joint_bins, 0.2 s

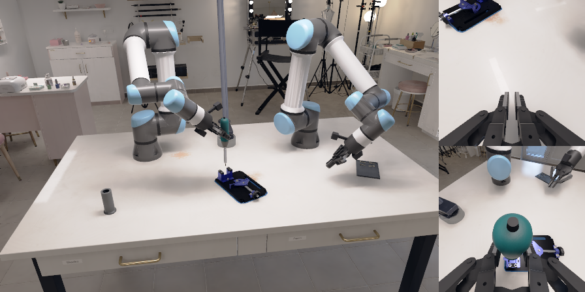R joints 9 -5 120 98 44 -113, 374 -63 228, -31 68 -67, 91 42 1, 35. L joints -32 7 124 97 71 29, 431 399 83, -27 -56 -79, -91 40 2, 10. Camera 1625 -211 785, -89 9 -44, 12 99 -3

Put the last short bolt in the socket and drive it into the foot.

126 128 136 134 129 125 75 114 114 141 149 146 125 30
